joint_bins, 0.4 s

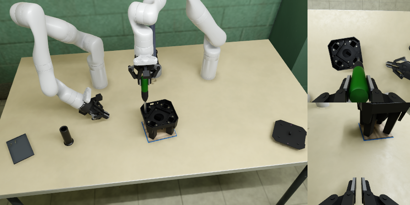R joints -38 44 -10 126 134 -45 -18, 359 -294 60, 0 69 -72, 100 0 0, 10. L joints 74 39 56 59 -32 95 -29, 419 -87 328, 1 -2 -100, 1 -100 2, 31. Camera 1292 -143 1121, -68 7 -73, 12 99 -1

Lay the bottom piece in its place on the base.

128 128 128 128 128 128 128 30 129 127 130 128 128 128 121 62
